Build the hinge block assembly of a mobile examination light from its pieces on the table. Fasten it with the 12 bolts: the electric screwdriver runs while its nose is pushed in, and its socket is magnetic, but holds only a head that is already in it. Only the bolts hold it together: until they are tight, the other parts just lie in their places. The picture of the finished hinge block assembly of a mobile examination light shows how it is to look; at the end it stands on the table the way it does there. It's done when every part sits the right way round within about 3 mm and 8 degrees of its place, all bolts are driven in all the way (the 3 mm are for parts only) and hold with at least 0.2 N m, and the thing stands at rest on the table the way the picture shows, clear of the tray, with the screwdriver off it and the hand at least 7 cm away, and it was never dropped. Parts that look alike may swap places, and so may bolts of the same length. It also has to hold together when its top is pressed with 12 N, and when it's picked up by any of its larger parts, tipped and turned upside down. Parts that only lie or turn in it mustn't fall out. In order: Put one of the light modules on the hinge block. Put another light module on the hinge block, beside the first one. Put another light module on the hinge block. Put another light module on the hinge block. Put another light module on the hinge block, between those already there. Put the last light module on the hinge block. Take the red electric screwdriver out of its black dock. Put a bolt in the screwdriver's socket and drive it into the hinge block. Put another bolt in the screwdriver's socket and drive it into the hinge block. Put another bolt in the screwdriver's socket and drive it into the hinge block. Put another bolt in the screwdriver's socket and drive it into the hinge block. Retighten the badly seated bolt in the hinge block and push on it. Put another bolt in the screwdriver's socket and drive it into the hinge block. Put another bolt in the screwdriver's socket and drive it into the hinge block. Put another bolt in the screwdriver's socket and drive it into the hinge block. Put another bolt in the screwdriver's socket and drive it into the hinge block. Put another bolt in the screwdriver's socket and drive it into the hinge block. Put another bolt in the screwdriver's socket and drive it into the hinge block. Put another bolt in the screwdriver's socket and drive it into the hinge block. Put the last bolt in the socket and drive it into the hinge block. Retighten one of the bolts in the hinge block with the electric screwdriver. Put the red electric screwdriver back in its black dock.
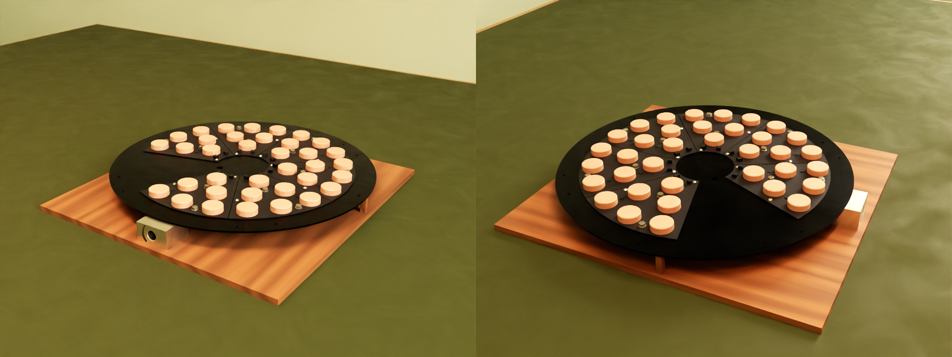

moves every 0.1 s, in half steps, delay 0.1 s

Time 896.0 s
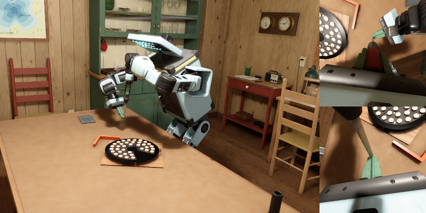C517 R449661687548575455432500427002e413624788 L455618681488599512497488599032e509587618

L497500503500506503500
L497500503498518504500
L497500503495538507500
L498500501492556509500
L498502501492568509500
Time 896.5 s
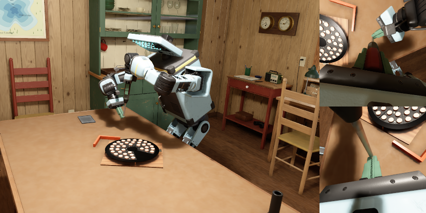C517 R449661687548575455432500427002e413624788 L454619681488599511518491598032e508588619

L500500500492572509500
L500500500492570509500
L500500500492570509500
L500500500492566509500
L500500500494558508500
